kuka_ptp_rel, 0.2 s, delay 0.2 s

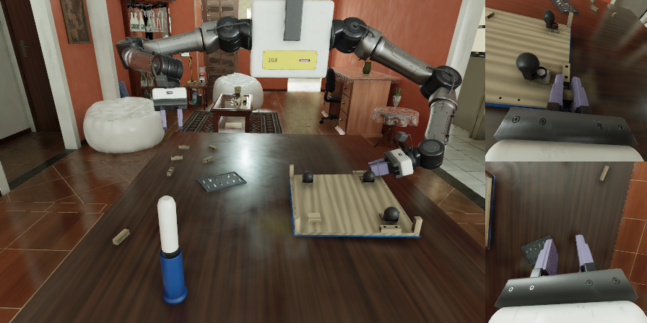R joints 33 79 -45 124 61 -60 -149, 457 -381 228, 48 13 -86, 26 -96 0, 34. L joints 37 61 -77 89 148 -57 67, 394 261 65, -10 -93 -35, -99 9 5, 13. Torso joints 377. Base. Camera 1294 -165 466, -92 -1 -39, -1 100 1

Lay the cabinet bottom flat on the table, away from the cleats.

R: PTP_REL {A1 -0.05, A2 0.08, A3 -0.01, A4 0.01, A5 0.02, A6 0.08, A7 -0.02}
L: PTP_REL {A1 -2.06, A2 -0.92, A3 2.08, A4 -1.27, A5 -0.54, A6 -0.55, A7 -1.30}
L: GRIP(0.0)
